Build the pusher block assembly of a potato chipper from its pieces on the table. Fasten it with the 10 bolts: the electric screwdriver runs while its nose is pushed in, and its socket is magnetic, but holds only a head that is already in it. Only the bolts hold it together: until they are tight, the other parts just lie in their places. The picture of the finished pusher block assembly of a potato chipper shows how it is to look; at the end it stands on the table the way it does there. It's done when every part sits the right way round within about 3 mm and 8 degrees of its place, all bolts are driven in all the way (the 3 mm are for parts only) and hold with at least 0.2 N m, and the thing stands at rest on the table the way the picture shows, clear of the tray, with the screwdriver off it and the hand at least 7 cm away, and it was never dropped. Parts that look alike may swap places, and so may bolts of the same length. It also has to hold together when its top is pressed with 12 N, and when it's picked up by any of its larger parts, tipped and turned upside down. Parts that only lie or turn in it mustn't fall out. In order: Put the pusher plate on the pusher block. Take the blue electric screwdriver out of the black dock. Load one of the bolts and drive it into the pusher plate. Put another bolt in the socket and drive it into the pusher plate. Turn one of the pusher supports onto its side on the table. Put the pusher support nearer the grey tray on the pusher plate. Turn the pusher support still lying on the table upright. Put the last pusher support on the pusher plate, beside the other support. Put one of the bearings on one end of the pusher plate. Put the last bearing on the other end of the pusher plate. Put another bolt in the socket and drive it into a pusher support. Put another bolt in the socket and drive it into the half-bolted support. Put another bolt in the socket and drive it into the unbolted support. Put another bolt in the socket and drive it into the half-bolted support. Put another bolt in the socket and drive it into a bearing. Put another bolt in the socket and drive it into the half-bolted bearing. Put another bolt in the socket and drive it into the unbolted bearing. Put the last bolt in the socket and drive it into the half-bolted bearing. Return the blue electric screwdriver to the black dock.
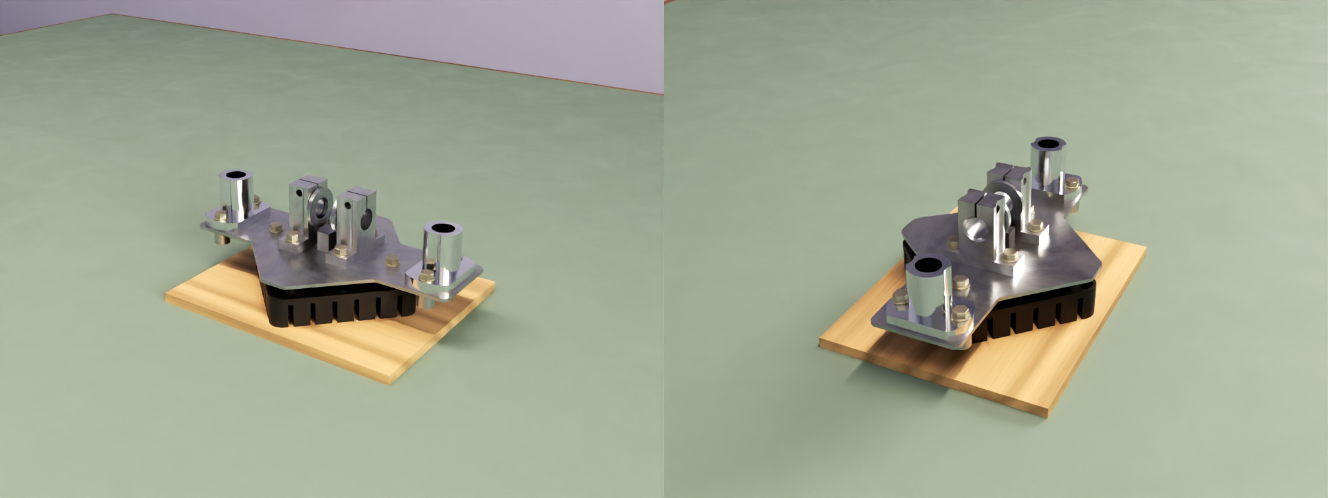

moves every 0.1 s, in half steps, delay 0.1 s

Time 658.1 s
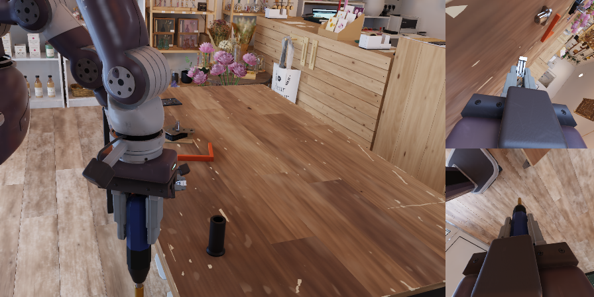C524 R476593374500600500599500485033e441477387 L480650518539548579472425560016e434558477

L499498501473450450500
L499496501473448450500
L497496500476448450500
L497498500476448450500
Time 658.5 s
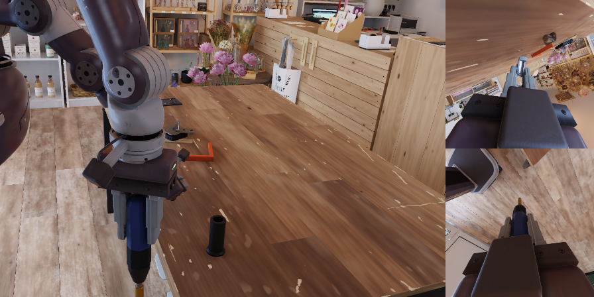C524 R476593374500600500599500485033e441477387 L481650518527551582427455552016e434559476

L496500499477448452500
L496506499480454458500
L499516499483462466500
L499526499487474476500
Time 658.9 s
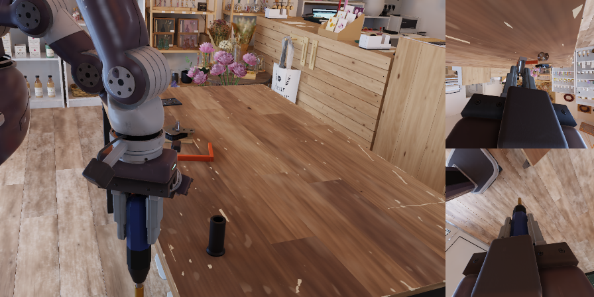C524 R476593374500600500599500485033e441477387 L480651517515556581404490525016e434561477

L497532500494486486500
L497528500
L497522500
L500510500
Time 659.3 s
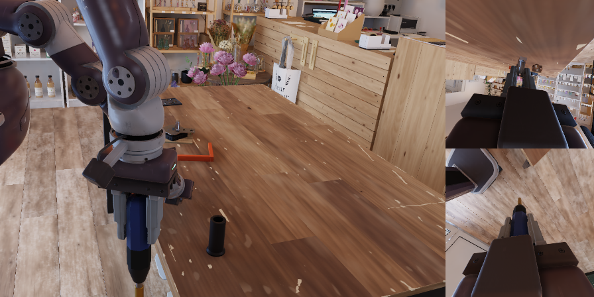C524 R476593374500600500599500485033e440476387 L481657517512558580401499515016e433569478

hold
L499498501499500499500
hold
L496498501
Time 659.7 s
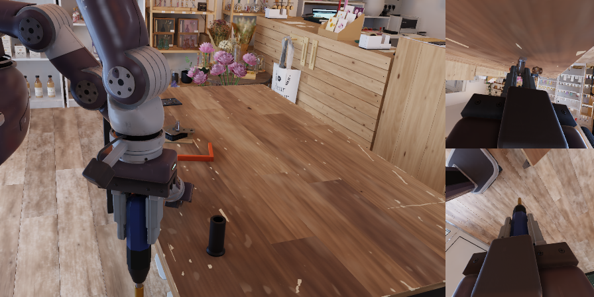C524 R476593374500600500599500485033e441477387 L481658517513559580401500516016e433569478

hold
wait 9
L499500501
L497502503499498501500
L497506503
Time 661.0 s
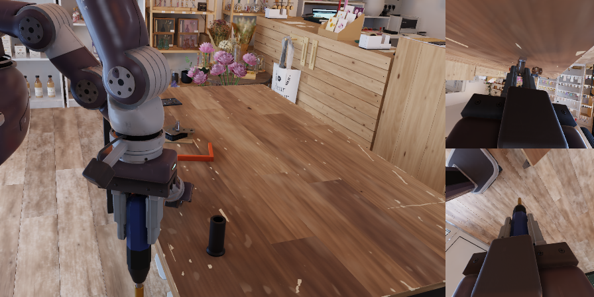C524 R476593374500600500599500485033e441477387 L481659517512559580401499516016e433569478

L499508501497498500500
L497510503
L497508503
L497508503
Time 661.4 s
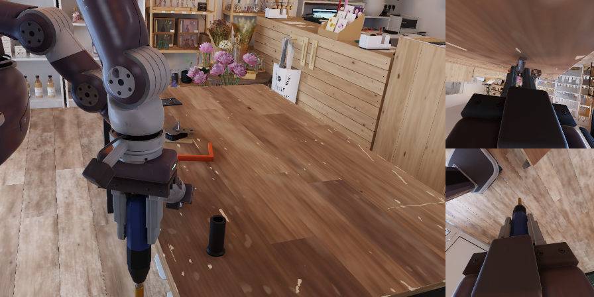C524 R476593374500600500599500485033e441476387 L481661517511560580401499514016e432572478

L497508503497500500500
hold
L496508504
hold
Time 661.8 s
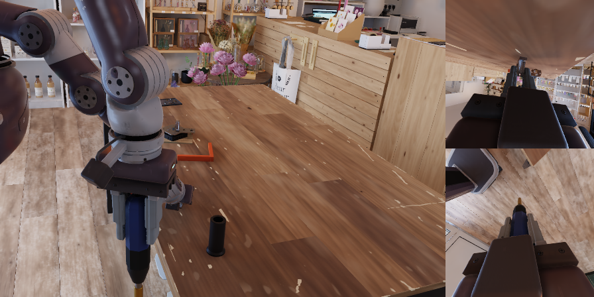C524 R476593374500600500599500485033e441477387 L481661517511559580401499514016e432572478

hold
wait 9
L496508504496500501515
L496508504496500501510
hold
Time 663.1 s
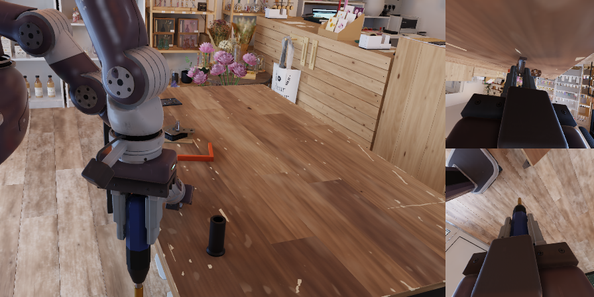C524 R476593374500600500599500485033e441477387 L480661517511560580401499514028e432573479

hold
hold
hold
L497496500
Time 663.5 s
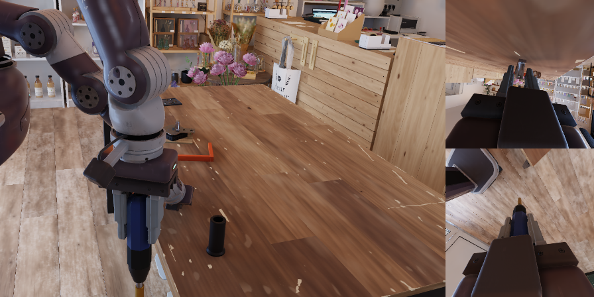C524 R476593374500600500599500485033e440476387 L480662518511560579401499514026e432572479

hold
hold
L497494497
L497486492
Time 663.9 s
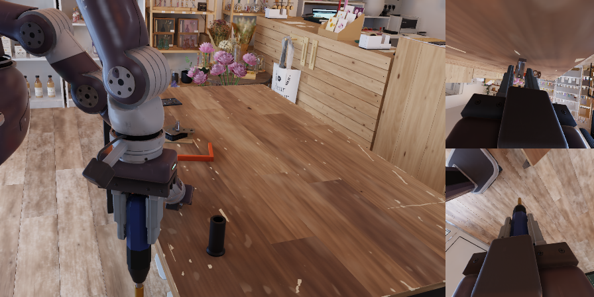C524 R476593374500600500599500485033e441477387 L480662518511561579401499514026e433571478

L496470484
L494458480
L493448479
L493444482
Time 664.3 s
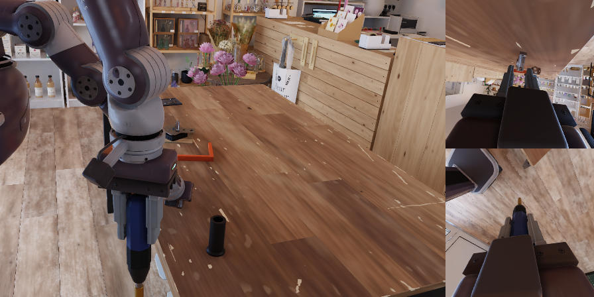C524 R476593374500600500599500485033e441477387 L480655514511561579401499514026e434562476

L494452489
L496468496
L497482500
hold
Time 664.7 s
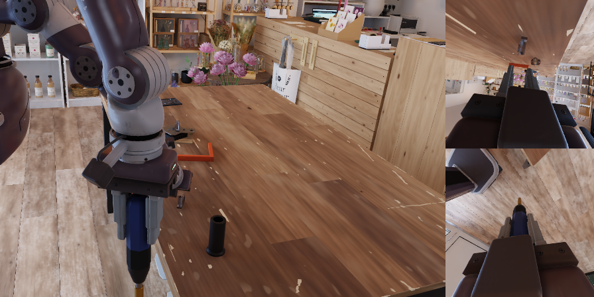C524 R476593374500600500599500485033e441477387 L479647511511561579401499514026e435554474

hold
hold
hold
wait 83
L497498500501502501520
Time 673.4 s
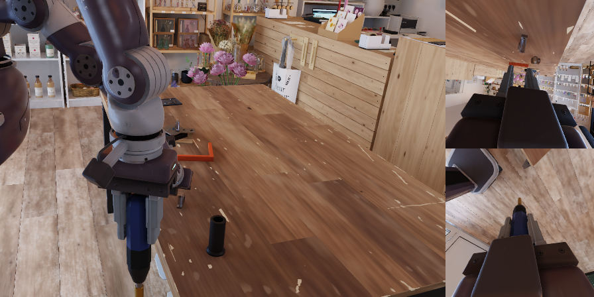C524 R476593374500600500599500485033e441477387 L479646511510560579401499514026e435555474

L499496501503510508500
L500494503506522517500
L500494506508536531500
L500494506513550544500
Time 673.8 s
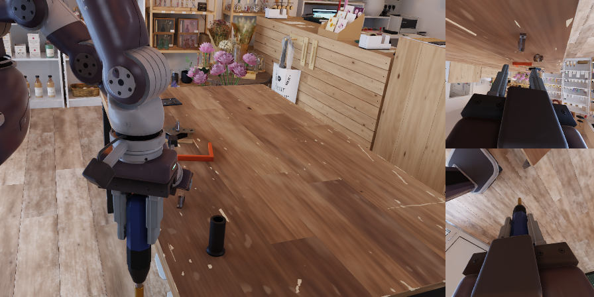C524 R476593374500600500599500485033e441477387 L480646512515559579405485529046e435553474

L501492507514556548500
L501490507514556548500
L503490508515556550500
L501492507515556550500
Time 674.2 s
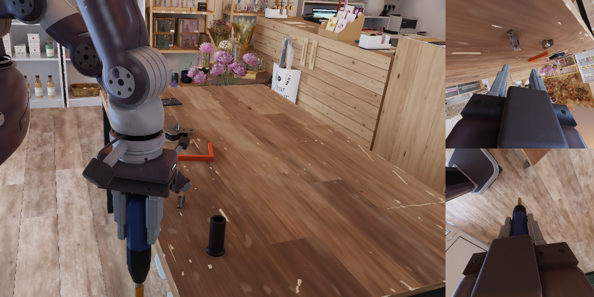C524 R476593374500600500599500485033e441477387 L481644513526558577437451559046e435548475

L500494506515556550500
L501492507515556550500
L501492507517558548500
L499492507517558548500
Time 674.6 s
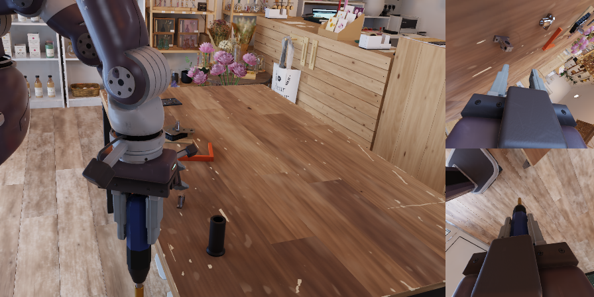C524 R476593374500600500599500485033e441477387 L482643514536561570488428569046e436543478

L497494506515558547500
L500494506517558545500
L501492504518560544500
L499492504517560542500
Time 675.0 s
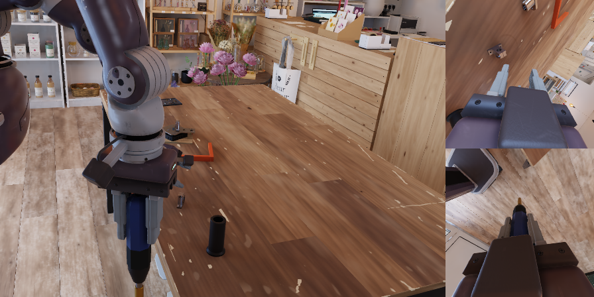C524 R476593374500600500599500485033e441477387 L482642515543566561541425552046e436537482

L499492504517562542500
L499492504518562541500
L497494506520564540500
L497494506520564537500
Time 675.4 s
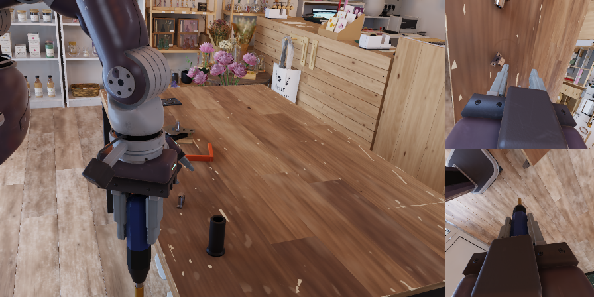C524 R476593374500600500599500485033e441477387 L482641516547573549579440514046e436531488

L499492504520564534500
L499492504521566533500
L499494504523566531500
L497494506521566530500
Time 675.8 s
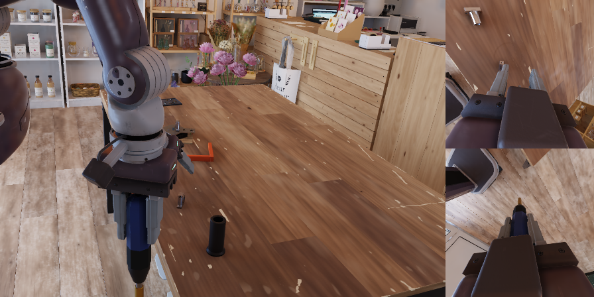C524 R476593374500600500599500485033e441477387 L482639517550578537586463464046e436527494

L497492506521568527500
L497492506523568526500
L497492506524568524500
L497492506525570523500
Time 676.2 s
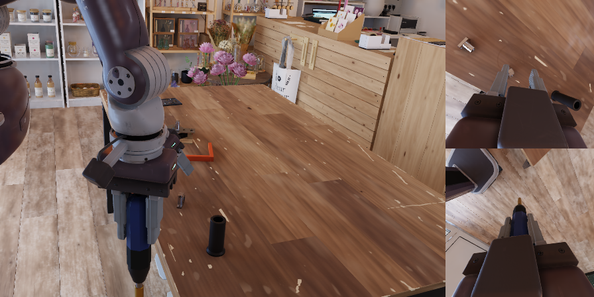C524 R476593374500600500599500485033e441477387 L482638518550583526561488422046e436523500

L499492507525570520500
L499492507525570517500
L497492506524568516500
L497494506523560514500
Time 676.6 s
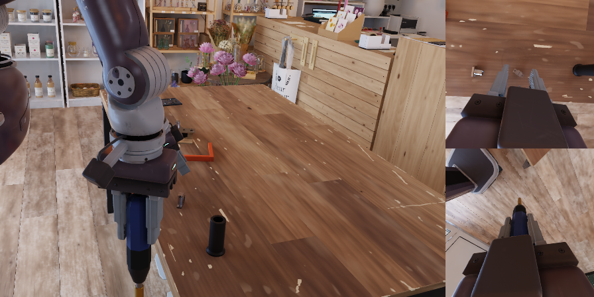C524 R476593374500600500599500485033e441477387 L482637519549586515514510401046e435520506

L499500504518544510500
L497508503508528514500
L489518500496514535500
L483526500486504557500e528510509
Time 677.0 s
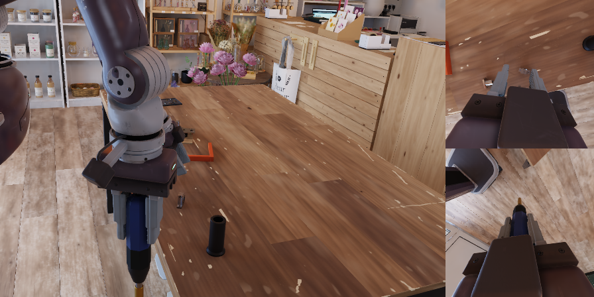C524 R476593374500600500599500485033e441477387 L481639519538592510487516402046e435521508

Re501500501 L480528497483498568500
L483528494484498561500
L487526496490500535500
L493524499
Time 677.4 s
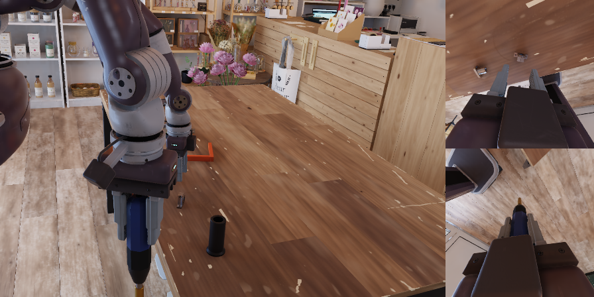C524 R476593374500600500599500485033e441476387 L479645518500600499484499401046e441529509

L494526500
L496524501
L497522500
L499520501
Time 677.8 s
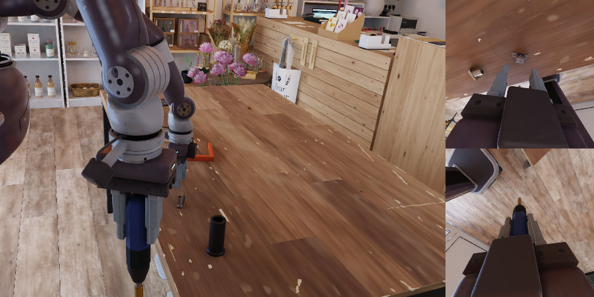C524 R476593374500600500599500484033e441476387 L478650518499600499484499401046e441535509

hold
hold
hold
hold
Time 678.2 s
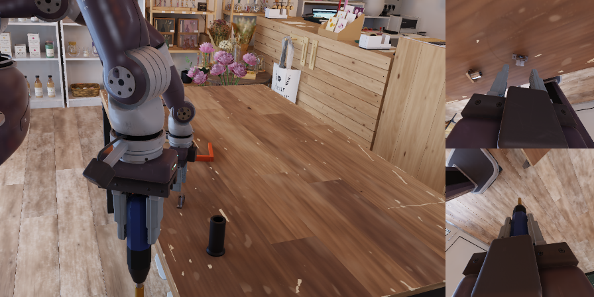C524 R476593374500600500599500485033e441476387 L478652518499600499484499401046e441536509

hold
hold
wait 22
L497498500500500500487
L499502501
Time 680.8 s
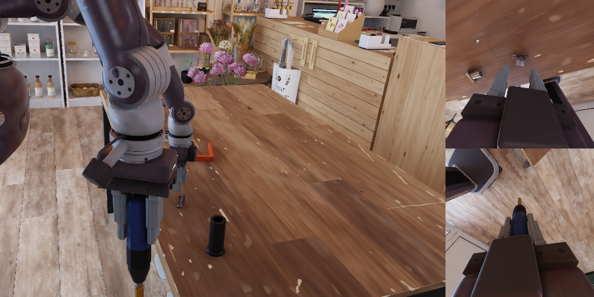C524 R476593374500600500599500485033e441477387 L478652518499600499484499401033e441536509

L499508501
L497516503501500499500
L497524503
L496528501
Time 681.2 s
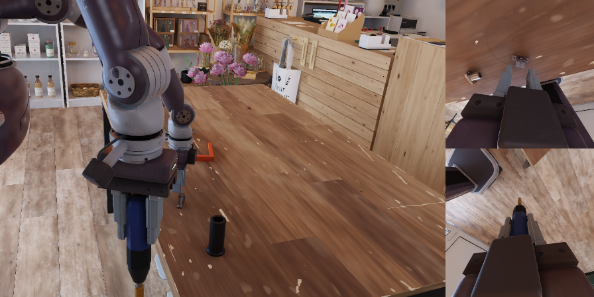C524 R476593374500600500599500485033e441476387 L478656518499600500484500401033e441539509

L497528500501500499500
L497526500
L497522500
L497516500
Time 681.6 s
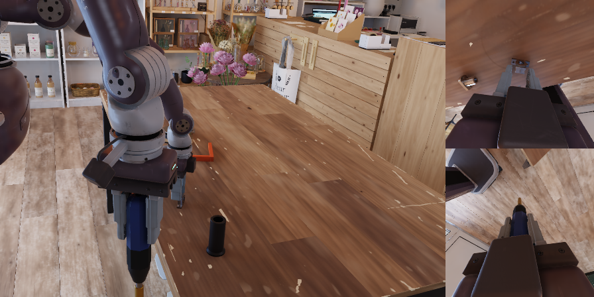C524 R476593374500600500599500485033e441476387 L478661518500600500484500401033e441545509

L496510501
hold
hold
hold
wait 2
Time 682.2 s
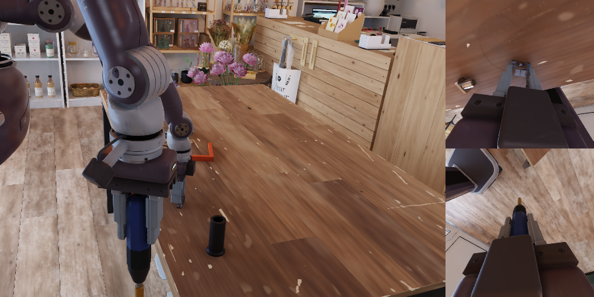C524 R476593374500600500599500485033e441477387 L478663518500600500484500401033e441547509

L497500500499500499467
hold
L499498501500500500500
hold
hold
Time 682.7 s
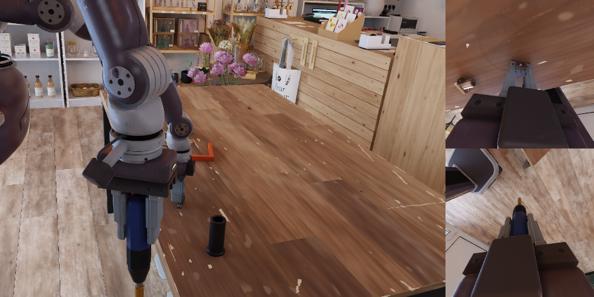C524 R476593374500600500599500485033e441477387 L478663518500600500484500401019e441547509

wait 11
L497496500
L497488500
L497476500
L499460501
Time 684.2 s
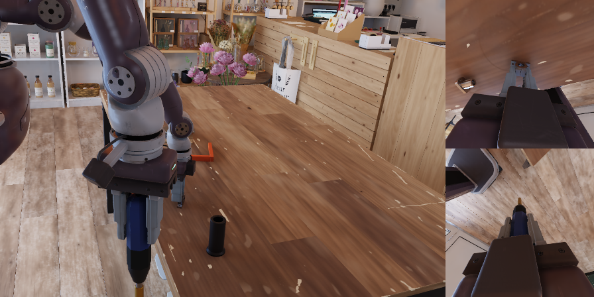C524 R476593374500600500599500485033e441477387 L478661518500600500484500401019e441544509

L499446501
L494436503
L493430504
L496432504
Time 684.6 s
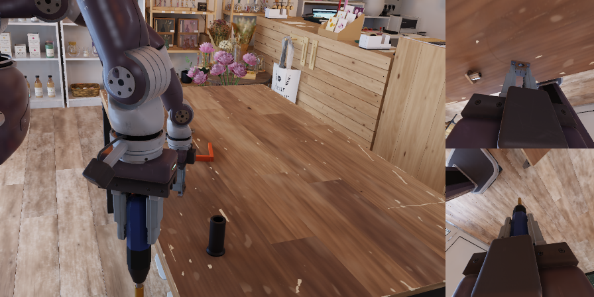C524 R476593374500600500599500485033e441477387 L478650518501600500484500401019e441531509

L500440503
L499458501
L499472501
hold
